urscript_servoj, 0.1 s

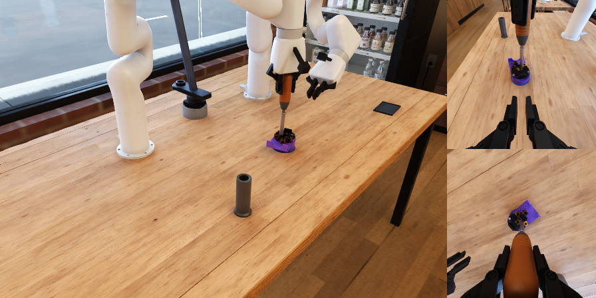R joints 29 4 18 113 -3 63 73, 406 22 228, 3 0 -100, -42 -91 -1, 35. L joints -33 -3 24 146 63 71 -140, 409 204 154, 0 -84 -54, -100 -1 1, 13. Camera 1011 -902 645, -59 62 -51, 73 69 0
servoj([0.5073, 0.0711, 0.3059, 1.9658, -0.0492, 1.0917, 1.2695]) # right
rq_move(155) # right
servoj([-0.5797, -0.0548, 0.4129, 2.5443, 1.1014, 1.2391, -2.4503]) # left
rq_move(218) # left

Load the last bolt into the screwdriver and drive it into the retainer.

servoj([0.5075, 0.0757, 0.3058, 1.9780, -0.0517, 1.0746, 1.2721]) # right
rq_move(254) # right
